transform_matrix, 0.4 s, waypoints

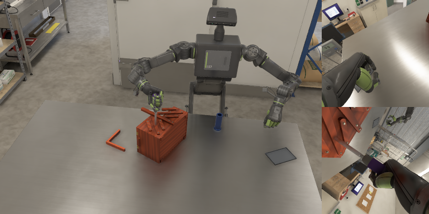R 674 -348 1114, 96 14 -25, -19 97 -18, 0, tips 35 62 103, 20 35 71, 6 35 70, -9 31 65, -21 37 55. L 502 261 902, -5 -29 -96, -99 17 0, 0, tips 18 -36 106, 19 -58 108, 7 -44 74, -10 -41 66, -21 -39 60. Base. Camera 1958 -255 2090, -80 -4 -60, -7 100 1
right matrix: -0.213 -0.189 0.959 0.674 -0.216 0.966 0.143 -0.348 -0.953 -0.177 -0.246 1.114; gripper: 0.000; thumb: 0.035 0.062 0.103; index: 0.020 0.035 0.071; middle: 0.006 0.035 0.070; ring: -0.009 0.031 0.065; little: -0.021 0.037 0.055
left matrix: -0.163 -0.985 -0.051 0.502 -0.942 0.171 -0.289 0.261 0.293 0.001 -0.956 0.902; gripper: 0.000; thumb: 0.018 -0.036 0.106; index: 0.019 -0.058 0.108; middle: 0.007 -0.044 0.074; ring: -0.010 -0.041 0.066; little: -0.021 -0.039 0.060
base: 0.000 0.000 0.000

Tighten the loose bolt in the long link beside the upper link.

right matrix: -0.215 -0.196 0.957 0.674 -0.218 0.965 0.149 -0.348 -0.952 -0.176 -0.251 1.108; thumb: 0.034 0.064 0.103; index: 0.022 0.046 0.056; middle: 0.005 0.044 0.058; ring: -0.009 0.042 0.052; little: -0.020 0.038 0.055
left matrix: -0.162 -0.986 -0.049 0.503 -0.943 0.170 -0.287 0.261 0.291 0.000 -0.957 0.901; middle: 0.007 -0.043 0.073
